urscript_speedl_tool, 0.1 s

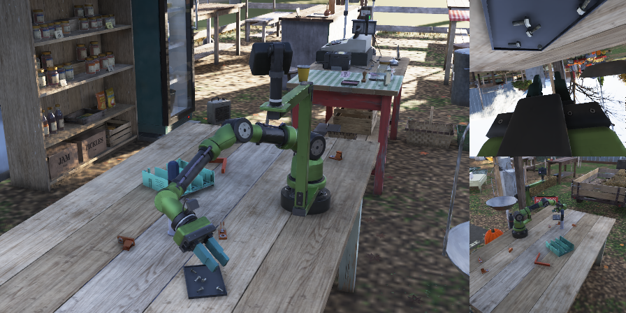R -37 694 1195, 64 51 -58, 68 -1 73, 28. Camera 771, 0 33 94, 100 -1 0

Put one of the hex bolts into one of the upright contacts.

speedl(in_tool([0.068, -0.007, 0.048, 0.00, 0.00, 0.00]), a=5)
rq_move(180)
